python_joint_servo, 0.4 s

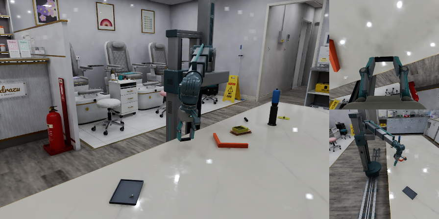R joints 56 81 162 163 -5 -90 -30, 445 -630 58, -15 7 -99, -44 -90 0, 48. Torso joints 671. Base. Camera 1029 -1317 425, -70 67 -27, 69 72 0
arm.servo_j([0.984, 1.419, 0.162, 0.163, -0.086, -1.563, -0.526])
arm.gripper.move(0.048)
torso.move(0.671)
base.move(0.000, 0.000, 0.000)

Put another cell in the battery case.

arm.servo_j([0.884, 1.418, 0.124, 0.125, -0.059, -1.529, -0.457])
arm.gripper.move(0.043)
